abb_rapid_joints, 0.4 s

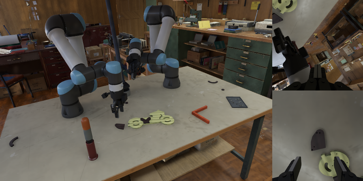R joints 17 -3 130 127 90 -28, 397 -179 871, 0 0 -100, -71 71 0, 61. L joints 52 2 129 190 109 -24, 357 -56 1055, 75 -43 -49, 65 57 50, 0. Camera 1285 -443 1445, -83 35 -44, 42 90 -7
T_ROB_R: MoveAbsJ [16.7,-2.8,129.7,126.7,90.0,-28.2], vmax, fine, tool0;
T_ROB_R: g_MoveTo 61.2;
T_ROB_L: MoveAbsJ [52.3,2.3,129.3,190.3,109.0,-23.6], vmax, fine, tool0;
T_ROB_L: g_MoveTo 0.0;

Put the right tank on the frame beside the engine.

T_ROB_R: MoveAbsJ [16.7,-1.9,130.3,128.1,90.0,-28.1], vmax, fine, tool0;
